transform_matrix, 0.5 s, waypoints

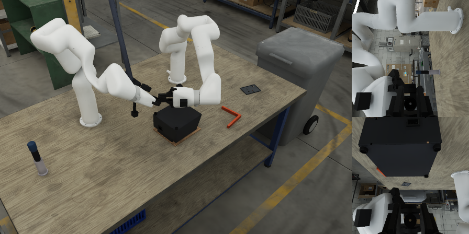R 420 -135 258, 0 77 -64, -100 0 0, 26. L 425 -86 253, -65 -76 -2, 2 1 -100, 16. Camera 1377 -847 1172, -57 50 -65, 66 75 1
right matrix: 0.005 -1.000 0.000 0.420 -0.643 -0.003 0.766 -0.135 -0.766 -0.004 -0.643 0.258; gripper: 0.026
left matrix: -0.763 0.018 -0.646 0.425 0.646 0.006 -0.763 -0.086 -0.009 -1.000 -0.016 0.253; gripper: 0.016

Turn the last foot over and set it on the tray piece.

right matrix: 0.214 -0.977 -0.011 0.428 -0.854 -0.193 0.483 -0.222 -0.473 -0.094 -0.876 0.259
left matrix: -0.609 0.494 -0.621 0.443 0.761 0.143 -0.633 -0.037 -0.224 -0.858 -0.463 0.233; gripper: 0.011
